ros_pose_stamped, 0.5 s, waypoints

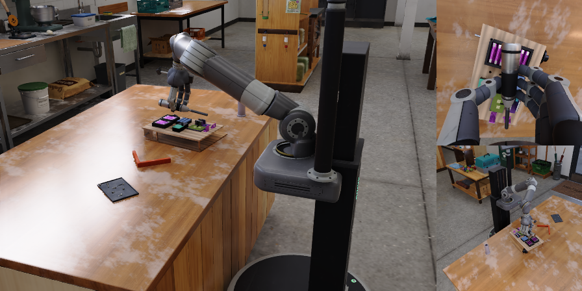R 652 -282 149, 19 -6 -98, 6 -100 7, 28, tips 0 -26 175, 30 25 178, 0 25 178, -30 25 177. Base. Camera -206 1396 751, 34 -86 -39, -93 -36 -2
pose: {position: {x: 0.6520, y: -0.2820, z: 0.1494}, orientation: {x: 0.995, y: 0.035, z: 0.093, w: 0.032}}
gripper: {position: 0.0277}
thumb: {thumb_x: 0.0000, thumb_y: -0.0263, thumb_z: 0.1753}
index: {index_x: 0.0303, index_y: 0.0246, index_z: 0.1777}
middle: {middle_x: 0.0000, middle_y: 0.0247, middle_z: 0.1776}
ring: {ring_x: -0.0303, ring_y: 0.0247, ring_z: 0.1774}
base: {forward: 0.0000, left: 0.0000, turn_left: 0.000}

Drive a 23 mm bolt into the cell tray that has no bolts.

pose: {position: {x: 0.7249, y: -0.0952, z: 0.1715}, orientation: {x: 0.960, y: -0.212, z: 0.151, w: 0.100}}
gripper: {position: 0.0127}
thumb: {thumb_x: 0.0000, thumb_y: -0.0013, thumb_z: 0.1663}
index: {index_x: 0.0303, index_y: 0.0099, index_z: 0.1726}
middle: {middle_x: 0.0000, middle_y: 0.0102, middle_z: 0.1730}
ring: {ring_x: -0.0303, ring_y: 0.0106, ring_z: 0.1723}
base: {forward: -0.0001, left: 0.0000, turn_left: 0.000}
